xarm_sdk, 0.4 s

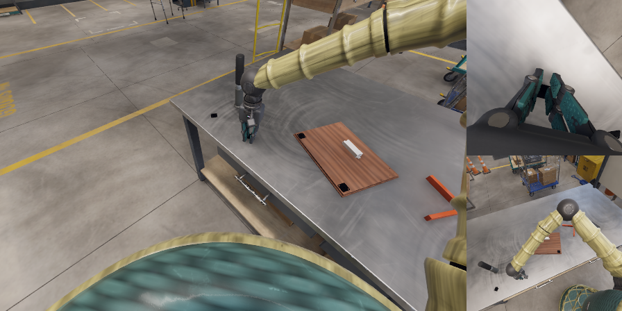R 684 54 22, -1 0 -100, 20 98 0, 16. Camera 126 14 563, 63 12 -77, 19 -98 0
arm.set_servo_cartesian([684.4, 54.5, 22.1, -179.8, -0.4, 168.6])
arm.set_gripper_position(121)

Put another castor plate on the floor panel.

arm.set_servo_cartesian([684.6, 55.2, 18.4, -179.8, -0.6, 168.6])
